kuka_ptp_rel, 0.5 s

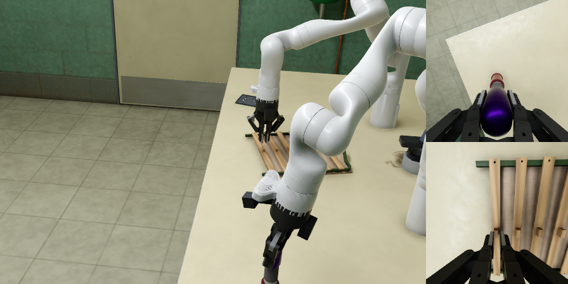R joints 59 55 47 79 -42 64 -81, 525 -3 76, 0 0 -100, -97 -25 0, 10. L joints -45 40 6 72 -16 65 76, 493 723 188, 18 -7 -98, -34 -94 1, 36. Camera 543 1535 884, 9 -87 -48, -99 -12 3

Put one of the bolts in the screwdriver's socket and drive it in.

R: PTP_REL {A1 -6.58, A2 -4.14, A3 2.46, A4 8.15, A5 -0.13, A6 -2.18, A7 5.75}
R: GRIP(9.9)
L: GRIP(0.0)
